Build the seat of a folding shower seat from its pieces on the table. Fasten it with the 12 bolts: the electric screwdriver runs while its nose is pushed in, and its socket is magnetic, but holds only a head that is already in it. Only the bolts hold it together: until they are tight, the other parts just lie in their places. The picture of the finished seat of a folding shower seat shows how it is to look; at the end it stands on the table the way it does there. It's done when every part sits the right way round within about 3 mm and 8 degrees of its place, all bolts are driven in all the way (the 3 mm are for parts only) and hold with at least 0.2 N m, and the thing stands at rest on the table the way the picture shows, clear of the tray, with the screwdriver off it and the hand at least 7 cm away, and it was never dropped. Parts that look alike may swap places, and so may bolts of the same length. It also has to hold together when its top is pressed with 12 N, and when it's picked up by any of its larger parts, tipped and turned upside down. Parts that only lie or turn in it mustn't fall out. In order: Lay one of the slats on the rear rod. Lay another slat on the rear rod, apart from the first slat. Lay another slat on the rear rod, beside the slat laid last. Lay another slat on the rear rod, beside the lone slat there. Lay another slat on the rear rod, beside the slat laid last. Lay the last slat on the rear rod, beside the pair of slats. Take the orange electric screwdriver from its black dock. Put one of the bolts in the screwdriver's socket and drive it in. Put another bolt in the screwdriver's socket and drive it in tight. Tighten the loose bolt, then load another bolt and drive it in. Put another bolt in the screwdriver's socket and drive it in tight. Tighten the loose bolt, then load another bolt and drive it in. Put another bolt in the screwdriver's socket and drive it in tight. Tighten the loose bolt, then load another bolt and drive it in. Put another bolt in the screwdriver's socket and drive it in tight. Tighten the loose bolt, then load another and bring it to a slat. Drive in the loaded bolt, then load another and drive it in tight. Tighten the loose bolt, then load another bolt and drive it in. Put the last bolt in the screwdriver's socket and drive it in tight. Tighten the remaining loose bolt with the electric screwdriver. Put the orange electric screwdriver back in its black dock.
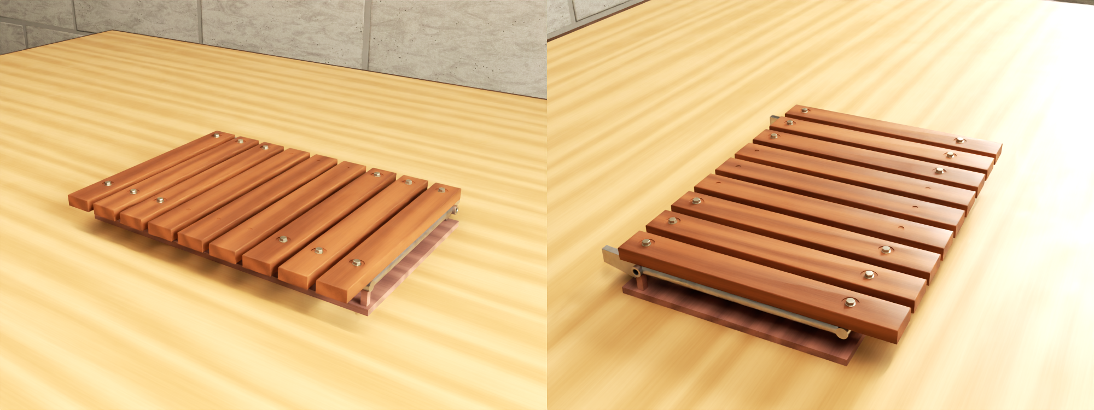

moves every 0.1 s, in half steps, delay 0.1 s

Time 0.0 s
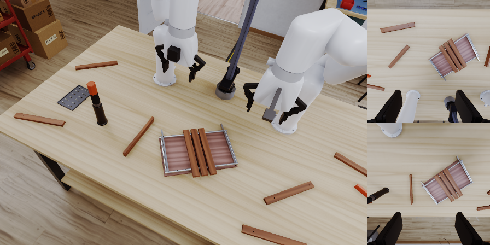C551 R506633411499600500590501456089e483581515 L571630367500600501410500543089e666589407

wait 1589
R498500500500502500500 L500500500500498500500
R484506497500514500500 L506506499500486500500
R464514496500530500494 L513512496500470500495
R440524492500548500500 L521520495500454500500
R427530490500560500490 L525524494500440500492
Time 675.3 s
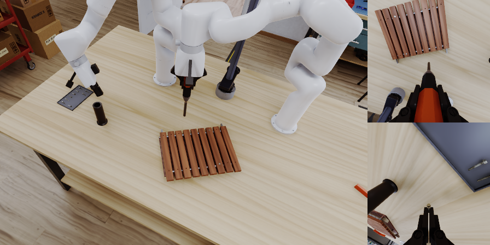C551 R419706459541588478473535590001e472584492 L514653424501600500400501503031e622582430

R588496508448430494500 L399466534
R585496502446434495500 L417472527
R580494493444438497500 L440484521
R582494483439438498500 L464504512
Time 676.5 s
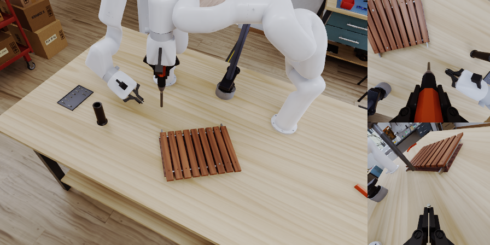C551 R469703445580545460441545432001e472584491 L492650431501600500400501503031e597594427

R570496455428470508500
R559498461444478507500
R552500468463486504500
R543502475482494501500
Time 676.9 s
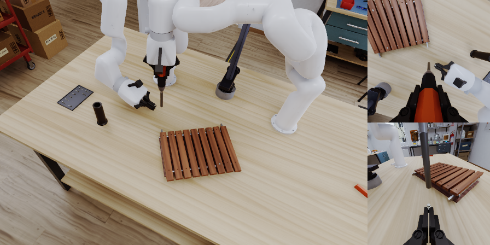C551 R482703436586530459456505410001e468587484 L492650431501600500400501503031e597594427

R537502484
R517502493500500500500
R507500497
hold
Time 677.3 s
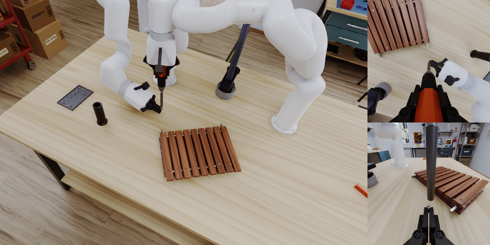C551 R488703433587528460458501409001e469587482 L492650431501600500400501503031e597594427

R500500500
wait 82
L500502500
L500506502
L500510502
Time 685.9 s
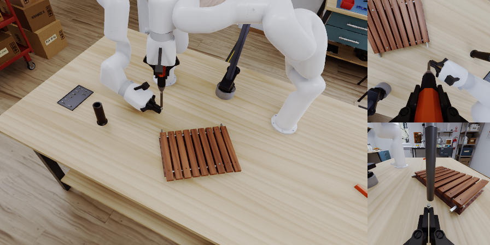C551 R488703433587528460458501409001e469587482 L492650431501600500400501503031e597594427

L500508502
L500508502
L500506502
L500504502
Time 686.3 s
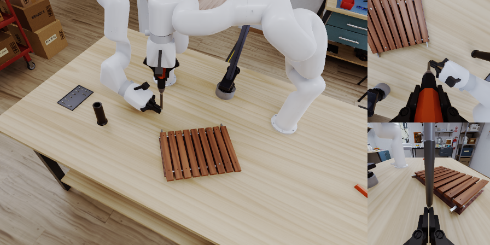C551 R488703433587528460458501409001e469587482 L491652432501600500400501503031e597594427

hold
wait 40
L500500500
L500504500
L500510500
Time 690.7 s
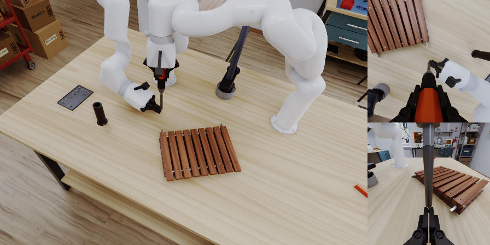C551 R488703433587529460458501409001e469587482 L491653432501600500400501503031e597594427

L500514498
L500516498
L502516498
hold
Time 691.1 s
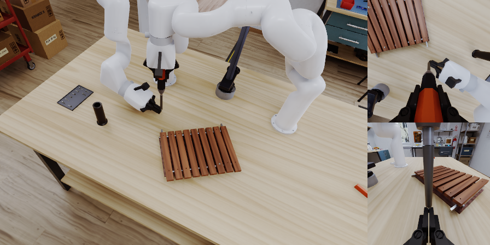C551 R488704433587529460458501409001e469587482 L491654432501600501400501503031e597594426

hold
L500506500
R500496500 L500502500
L500500500
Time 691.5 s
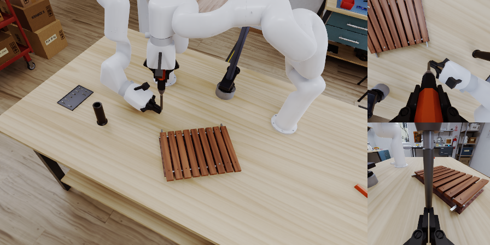C551 R488703433587529460458501409002e469587482 L491654432501600500400501503031e597594426

hold
hold
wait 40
L500508500
L500514500
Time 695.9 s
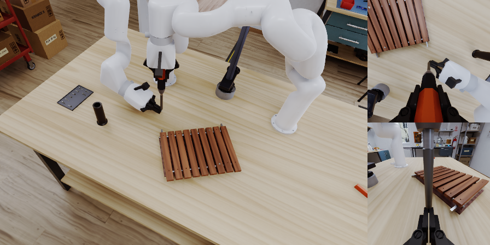C551 R488703433587529460458501409002e469587482 L491654432501600500400501503031e597594426

L500516500
L500514500
L500508500
L500500498
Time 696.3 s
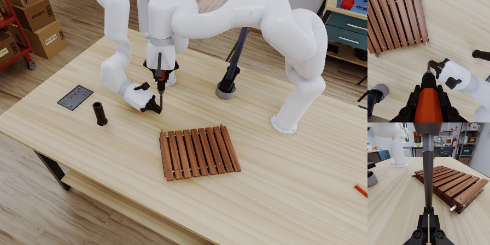C551 R488703433587529460458501409002e469587482 L491655432501600500400501503031e597594426

L500496498
hold
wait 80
R500500500500500500514
R500500500500500500507
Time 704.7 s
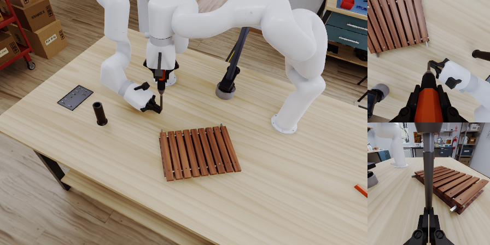C551 R488703433587529460458501409001e469587482 L491654432501600501400501503031e597594426

hold
hold
R498498502
R485494508
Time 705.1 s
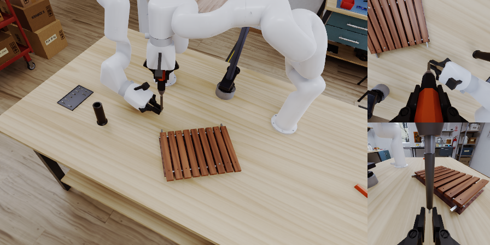C551 R488703433587529460458501409013e469587482 L491655432501600500400501503031e597594426

R467488519
R451486526512506498500 L502488500
R446490534527512496503 L504480499
R441496541548520494500 L514478488500498500500
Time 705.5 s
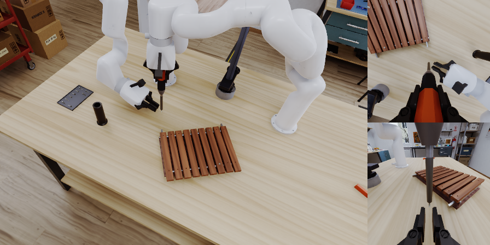C551 R481701438586530459455507411013e469586486 L492654432501600500400501503031e598594426

R437502550566528491500 L529488472500496500500
R436502556577534488500 L552496452500494500500
R438502557579536489495 L569498438502492500500
R436502556577538490500 L581496428500492500500
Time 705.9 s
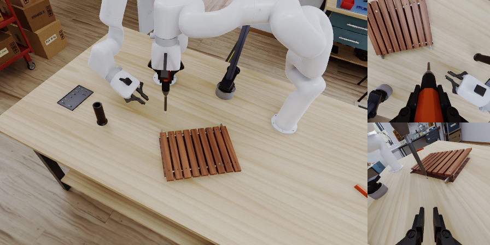C551 R468701448580545459440548436016e474583494 L500652425501600500400501500031e608588426

R436502554577542490494 L587500425500490500500
R436502554574546492500 L587498427500490500500
R436502554572550494500 L585496427500492498500
R433502548570554495500 L583496426500492498500
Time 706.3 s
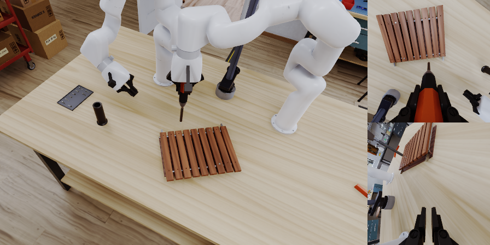C551 R455701460571561464432573491010e478581501 L517652410500600500400500494031e624582429

R431500537567556497500 L582498430500490498500
R425500526563558498500 L582496430500490500500
R420500519559560498500 L586498431500492500500
R419502511557564499500 L585498429498492500500
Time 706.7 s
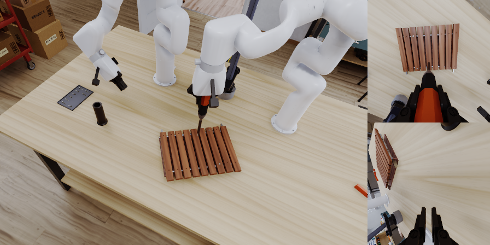C551 R441701466559574468441567545010e480581503 L533652397500600501401501488031e633580433

R416500504557568501503 L583500428498490500500
R415500498554570503500 L581500426500490498500
R412498494550572506500 L580498430500492498500
R414500494545572507495 L561502447500494500500
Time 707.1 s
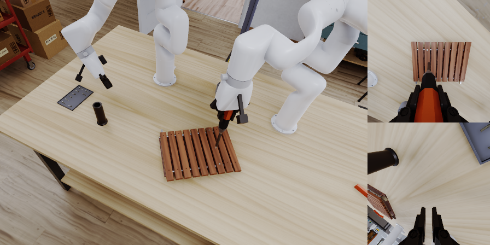C551 R422701467544587476480535592013e477581499 L553652380500600501402501480031e643580438

R414500496543574509500 L545510461500494500500
R413502498539576510500 L526522476
R415500500537574512505 L510526489
R435512500529560509500 L500520500
